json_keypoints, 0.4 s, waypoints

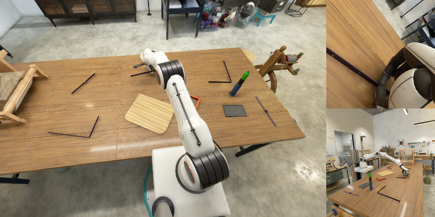R 895 148 -1, 3 -20 -98, 99 13 0, 0, tips 25 58 154, 27 76 156, 9 64 89, -14 61 80, -31 59 72. Base. Camera 12 149 789, 53 -6 -85, -12 -99 0
{"arm": {"points": [892.0, 171.3, 116.6, 885.5, 146.4, -1.1, 905.3, 148.9, -1.0], "thumb": [24.7, 57.9, 153.5], "index": [27.0, 76.0, 155.6], "middle": [9.3, 64.1, 89.0], "ring": [-14.1, 61.0, 79.7], "little": [-31.1, 59.3, 72.3]}, "base": [0.0, 0.0, 0.000]}

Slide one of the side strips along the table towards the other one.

{"arm": {"points": [871.1, 218.1, 116.7, 859.8, 193.7, -0.7, 879.7, 192.2, -0.6], "thumb": [25.0, 62.7, 151.2], "index": [27.7, 71.1, 153.2], "middle": [9.3, 64.2, 89.0], "ring": [-14.3, 61.3, 79.3], "little": [-30.2, 58.4, 72.8]}}
